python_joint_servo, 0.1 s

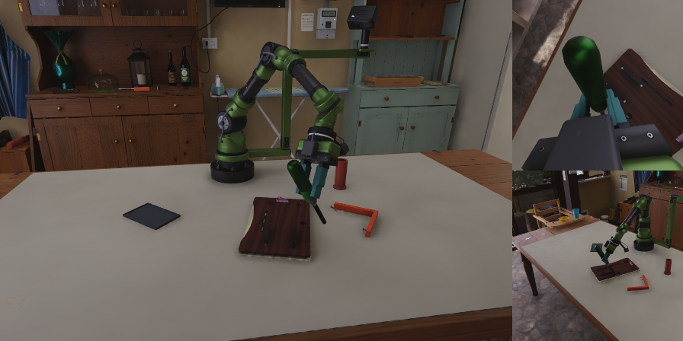R joints -42 37 -26 81 -30 61 67, 527 142 160, 38 -31 -87, -77 -62 -12, 33. Camera 1257 -93 507, -92 14 -36, 15 99 0
arm.servo_j([-0.735, 0.638, -0.450, 1.411, -0.517, 1.057, 1.166])
arm.gripper.move(0.033)

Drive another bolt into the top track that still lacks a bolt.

arm.servo_j([-0.819, 0.699, -0.547, 1.374, -0.636, 1.120, 1.261])
arm.gripper.move(0.000)
